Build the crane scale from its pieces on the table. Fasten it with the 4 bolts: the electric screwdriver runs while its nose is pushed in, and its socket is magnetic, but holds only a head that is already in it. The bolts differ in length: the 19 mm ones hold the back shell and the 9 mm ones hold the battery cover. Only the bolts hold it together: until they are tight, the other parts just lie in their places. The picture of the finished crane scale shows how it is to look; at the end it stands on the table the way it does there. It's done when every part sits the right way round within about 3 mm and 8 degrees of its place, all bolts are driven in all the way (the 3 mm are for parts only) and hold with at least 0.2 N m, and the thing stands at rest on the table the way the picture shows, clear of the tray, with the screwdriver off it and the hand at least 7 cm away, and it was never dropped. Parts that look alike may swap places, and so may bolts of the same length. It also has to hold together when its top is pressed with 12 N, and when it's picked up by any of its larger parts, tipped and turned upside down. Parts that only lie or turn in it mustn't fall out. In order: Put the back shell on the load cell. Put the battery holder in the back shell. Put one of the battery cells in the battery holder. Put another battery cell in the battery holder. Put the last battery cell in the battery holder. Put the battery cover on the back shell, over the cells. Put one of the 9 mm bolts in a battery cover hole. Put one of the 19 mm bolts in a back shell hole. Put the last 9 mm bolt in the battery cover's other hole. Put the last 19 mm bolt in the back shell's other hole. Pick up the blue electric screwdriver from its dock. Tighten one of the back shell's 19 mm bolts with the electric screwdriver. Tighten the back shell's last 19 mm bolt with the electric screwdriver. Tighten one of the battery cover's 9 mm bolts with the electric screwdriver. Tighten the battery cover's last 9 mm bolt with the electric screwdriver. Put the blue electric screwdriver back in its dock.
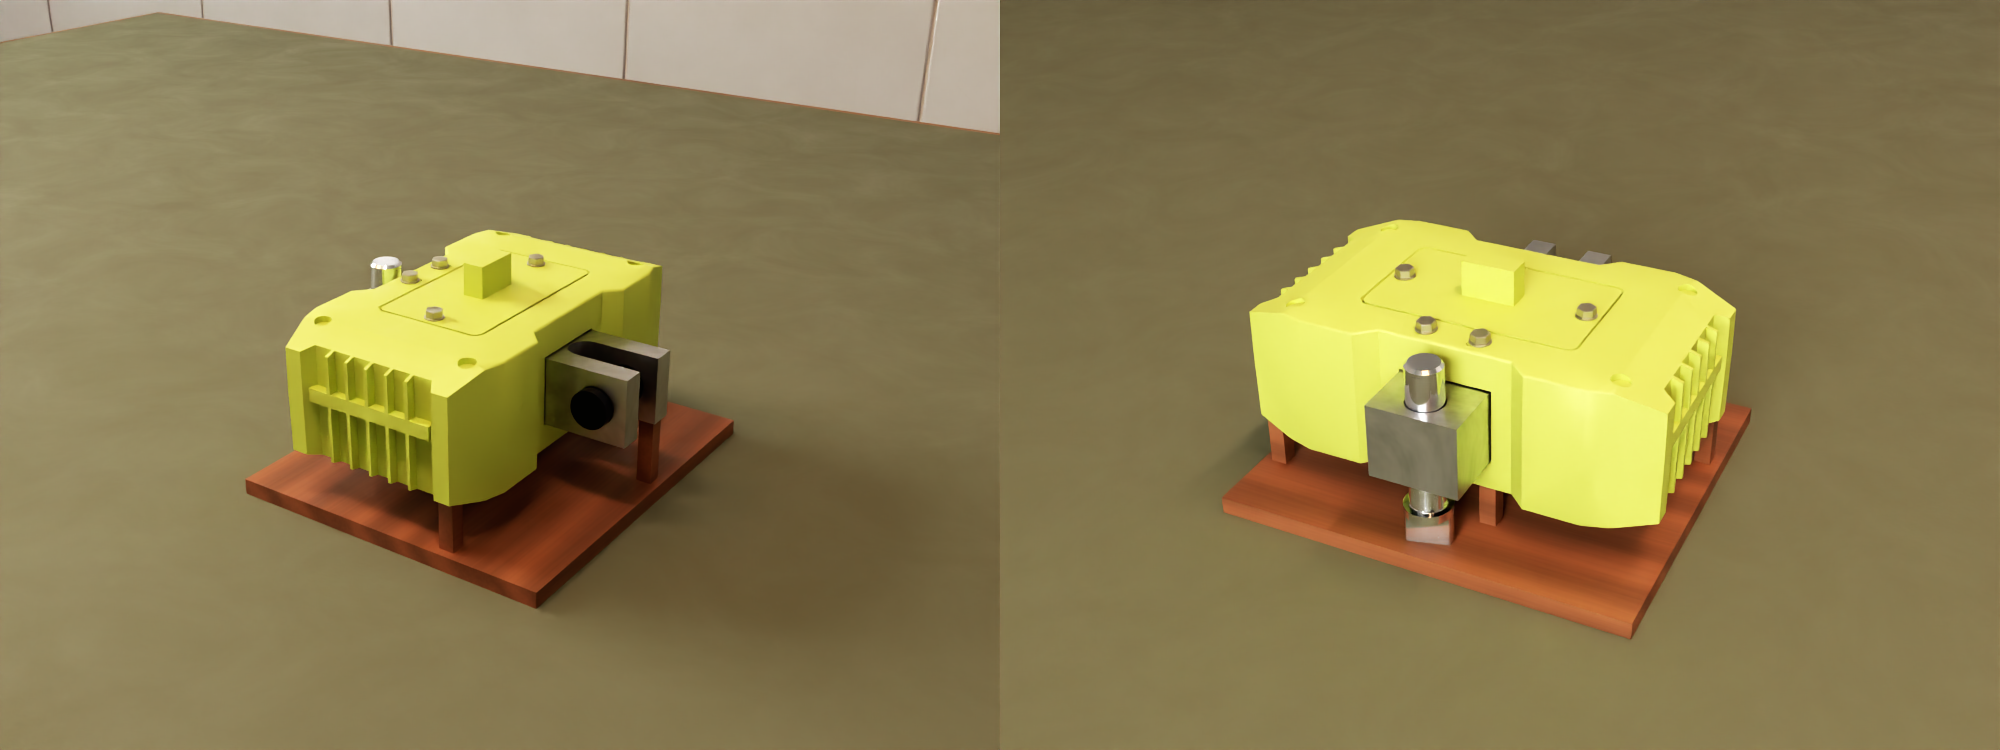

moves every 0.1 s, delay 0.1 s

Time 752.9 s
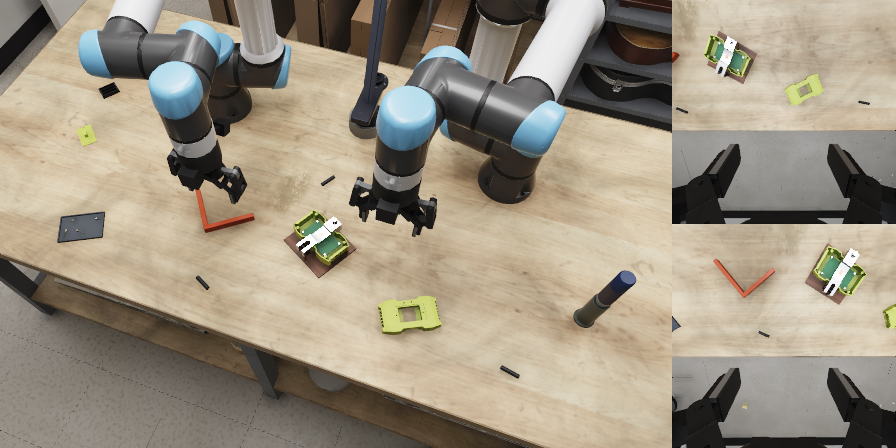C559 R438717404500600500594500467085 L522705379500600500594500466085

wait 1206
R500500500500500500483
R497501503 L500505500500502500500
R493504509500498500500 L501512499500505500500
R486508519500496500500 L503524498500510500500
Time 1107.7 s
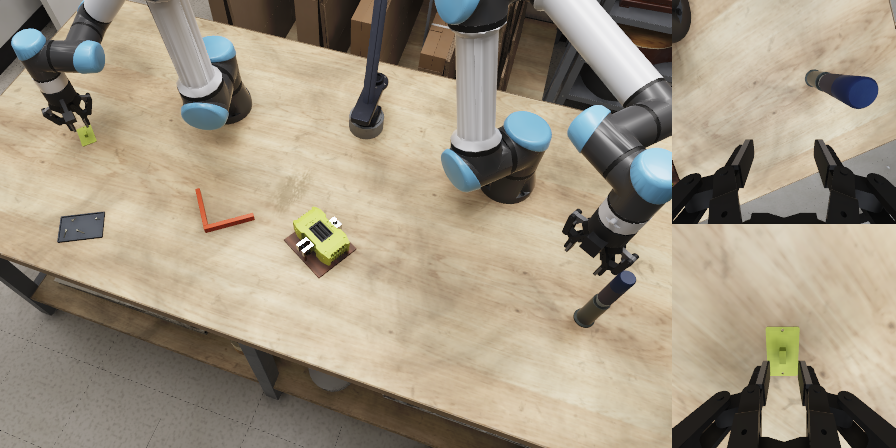C559 R315790512499600500412499453030 L626737376499600500565501424062

L546495485
L539498486
L526503491
L513509496500500500500
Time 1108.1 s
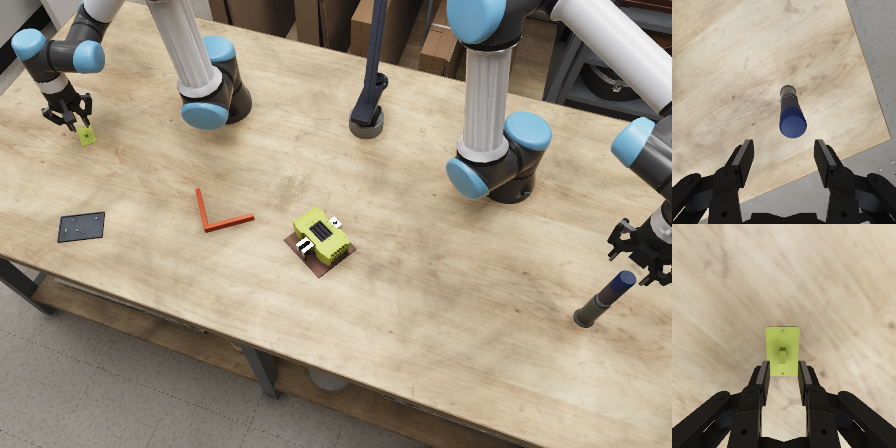C559 R315790512499600500412499453030 L642736371500600500565501424062

L505508499
hold
hold
hold
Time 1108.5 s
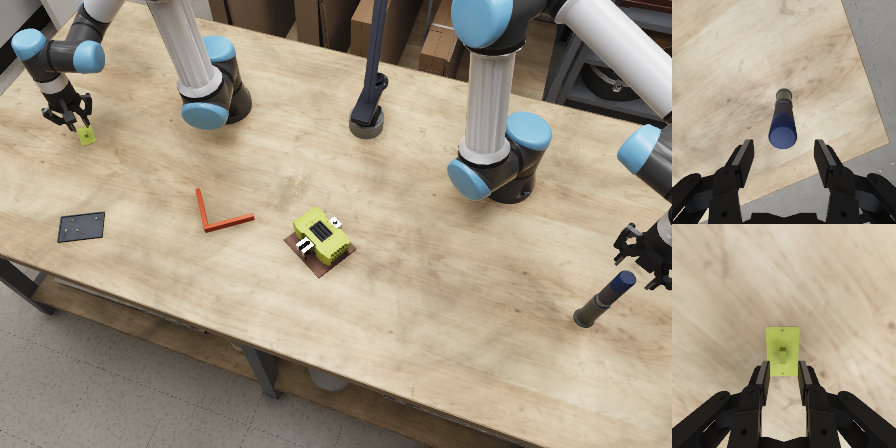C559 R315790512499600500412499453030 L644738370499600500565501424062

hold
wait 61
R500500500500500500490
R500503500
R501507500
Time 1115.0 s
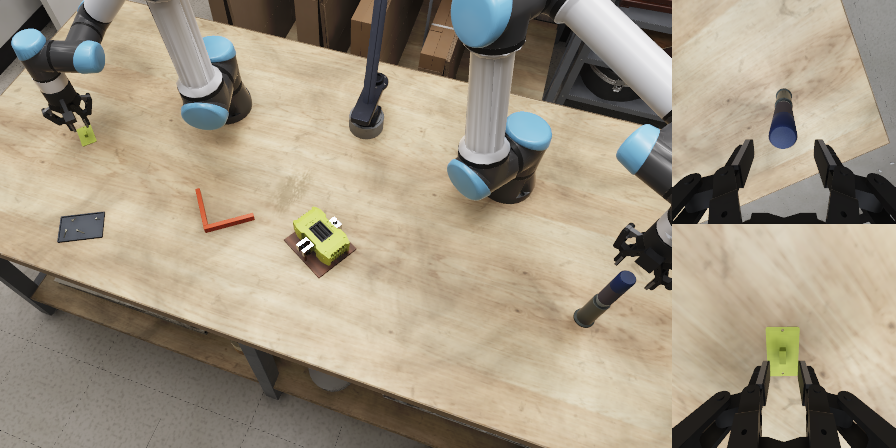C559 R315790512499600500412499453020 L644738370500600500565500424062

R501511500
R500513500
R500513500
R500510500
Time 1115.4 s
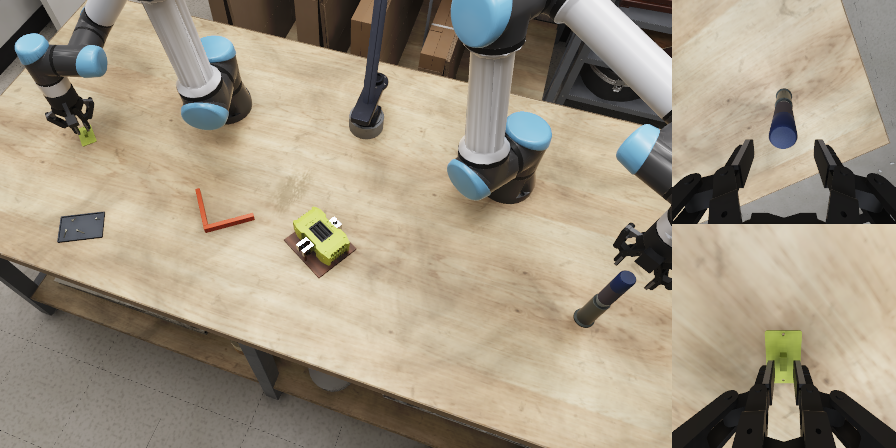C559 R315795512500600500412500453020 L644738371500600500565500424062

hold
R500501500500500500480
R500500500
hold
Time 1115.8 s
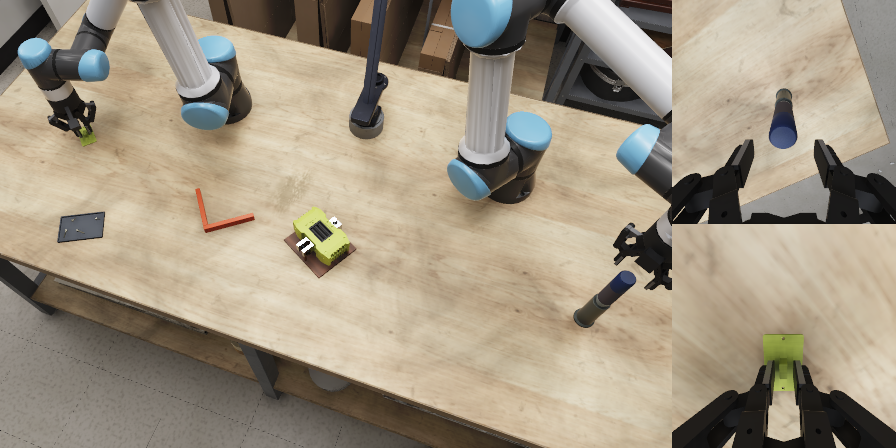C559 R315797512500600500412500453007 L644738371500600500565500424062

hold
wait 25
R500499500
R500493500
R500485500
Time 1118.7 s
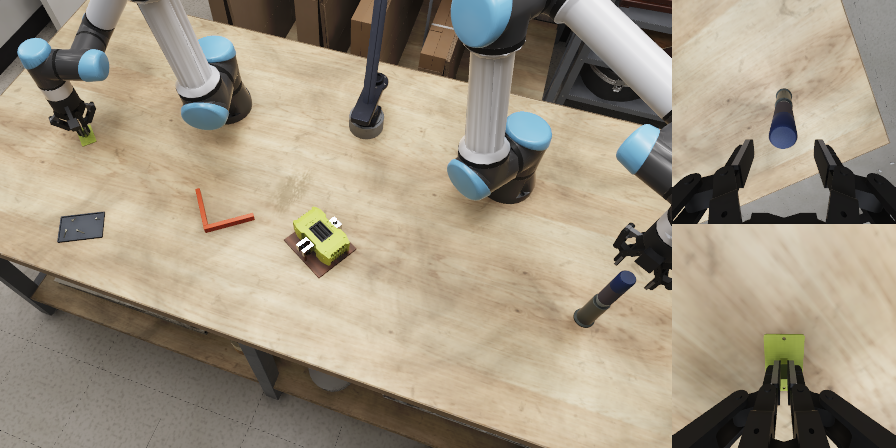C559 R315796512500600500412500453007 L644738371500600500565500424062

R502474499
R507468497501499499500
R517473492
R529483486501499499500
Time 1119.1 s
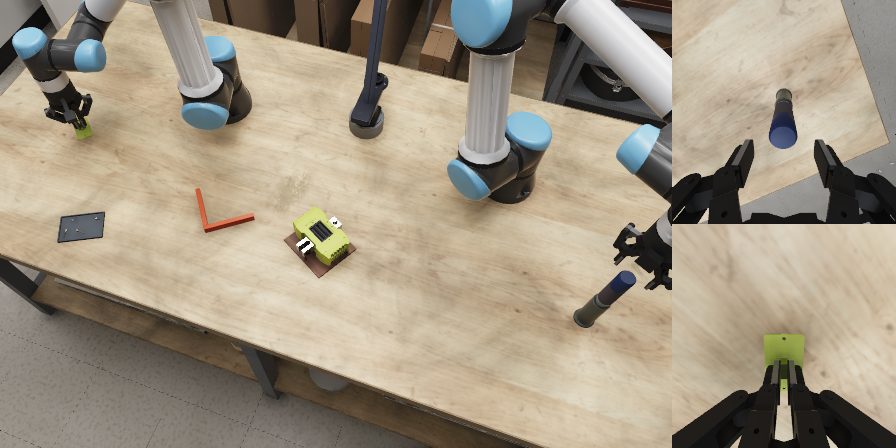C559 R317785511499600501412500453007 L644738371500600500565500424062

R540488480501498500500
R545489477501498500500
R545490476501498499500
R544492475501498498500
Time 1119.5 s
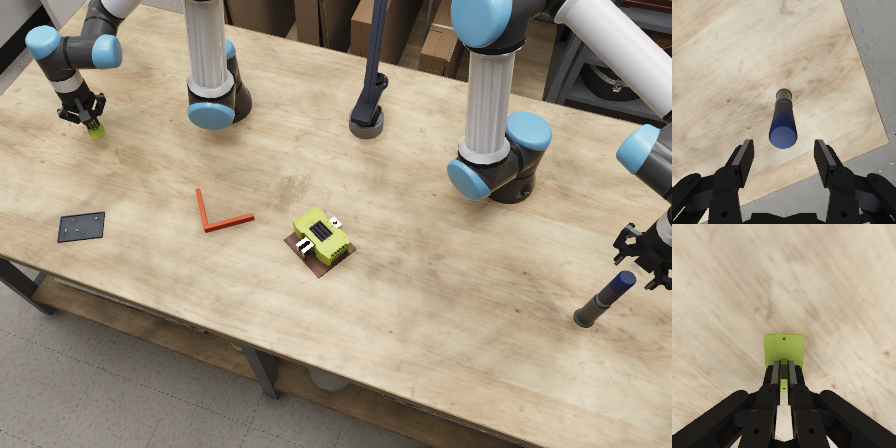C559 R334780502499600502413500451007 L644738370500600500565500424062

R546492475502498498500
R545492476
R546491475501499499500
R545491475501498499500
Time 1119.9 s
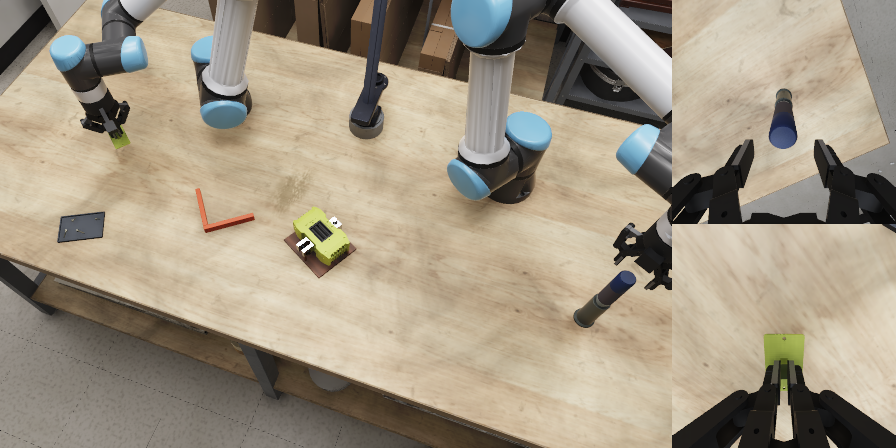C559 R354776491500600505414502449007 L644738370500600500565500424062

R545491476
R545492477501498499500
R545492477
R547492476501498498500
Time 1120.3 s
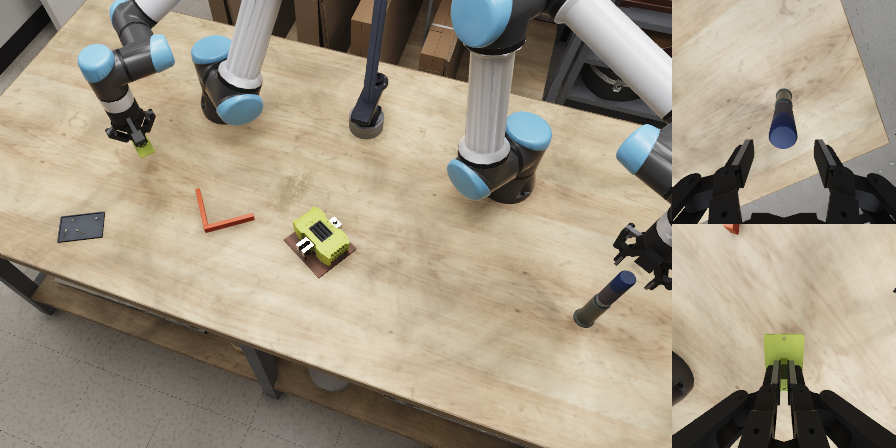C559 R374773481500600507416503446007 L644738370500600500565500424062

R547493475
R547495475501498499500
R546495476
R546495476501498498500
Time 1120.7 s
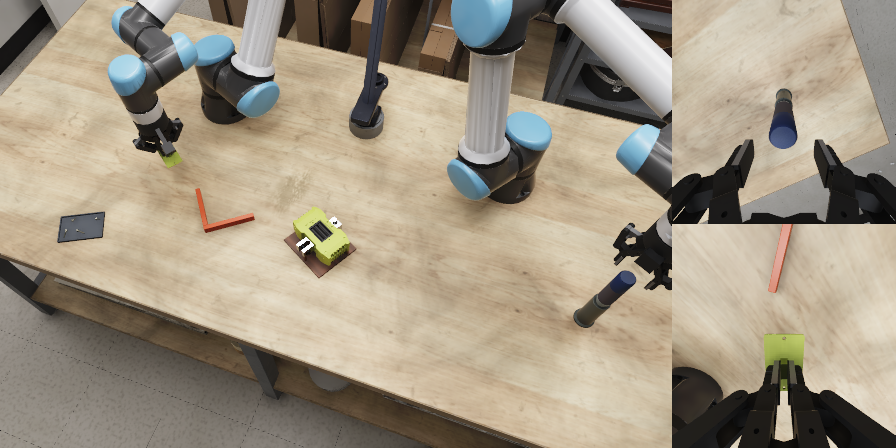C559 R394770470500600509417505444007 L644738370500600500565500424062

R546496475
R548497475501499498500
R548497475501498499500
R545497476
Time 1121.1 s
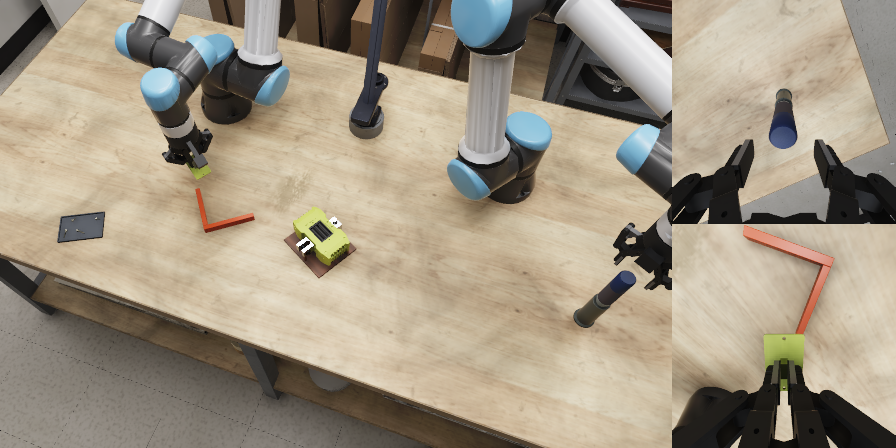C559 R414768460500599511418507442007 L644738370500600500565500424062

R546498475500499498500
R547499473501498498500
R548500473
R548502474501499499500
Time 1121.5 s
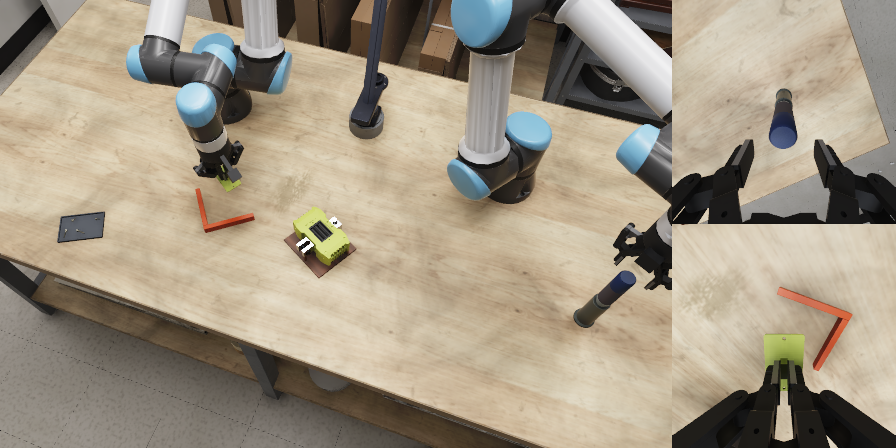C559 R434767449500599513420508440007 L644738371500600500565500424062

R549502474501498498500
R548501474501498498500
R547501474
R547503475500499499500
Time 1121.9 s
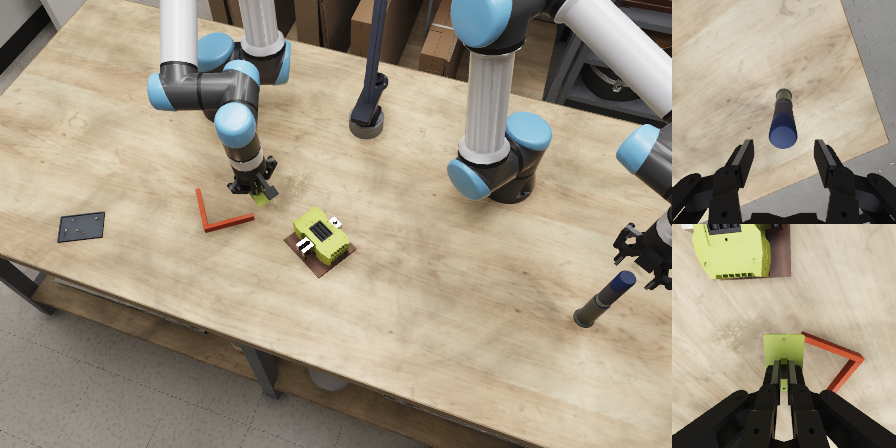C559 R455767438501599515422510439007 L644738370500600500565500424062

R548503475501498499500
R548503474501498498500
R547503474501498498500
R543505477
